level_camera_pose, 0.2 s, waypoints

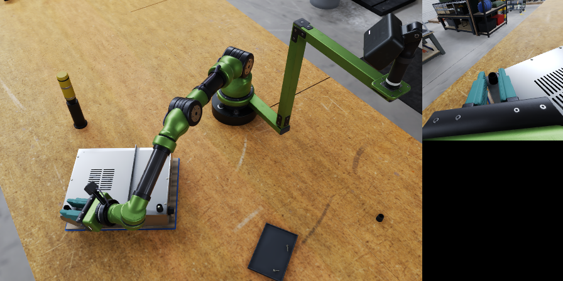R -393 911 549, -89 34 30, 31 -3 95, 25. Camera 997, 0 75 66, 100 1 0
R402728387411534530531497595025

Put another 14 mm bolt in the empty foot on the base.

R402724387411535530530496595025
